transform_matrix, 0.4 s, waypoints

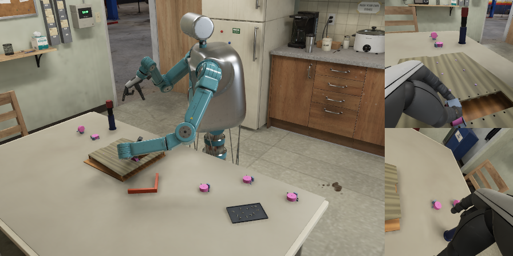R 463 -95 244, 0 0 -100, 100 0 0, 72, tips 15 -12 123, 15 105 124, 6 44 74. L 453 246 58, -43 -52 -74, -75 66 -3, 2, tips 16 -35 124, 16 -60 125, 7 -45 66. Base. Camera 260 1728 899, -7 -90 -43, -100 9 -3
right matrix: 0.000 1.000 0.001 0.463 1.000 0.000 0.001 -0.095 0.001 0.001 -1.000 0.244; gripper: 0.072; thumb: 0.015 -0.012 0.123; index: 0.015 0.105 0.124; middle: 0.006 0.044 0.074
left matrix: -0.507 -0.748 -0.429 0.453 -0.538 0.663 -0.521 0.246 0.674 -0.034 -0.738 0.058; gripper: 0.002; thumb: 0.016 -0.035 0.124; index: 0.016 -0.060 0.125; middle: 0.007 -0.045 0.066
base: 0.000 0.000 0.000

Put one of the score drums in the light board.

right index: 0.016 0.106 0.124; middle: 0.007 0.044 0.074
left matrix: -0.507 -0.748 -0.429 0.453 -0.537 0.663 -0.521 0.246 0.674 -0.034 -0.738 0.057; gripper: 0.013; thumb: 0.016 -0.027 0.124; index: 0.016 -0.067 0.125; middle: 0.007 -0.044 0.069
